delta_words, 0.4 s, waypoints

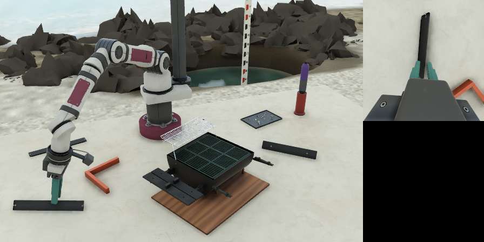R -393 732 911, -24 97 1, 4 0 100, 18. Camera 773, -1 47 88, 100 3 0

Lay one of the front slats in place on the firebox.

R right 1 down 14 near 1
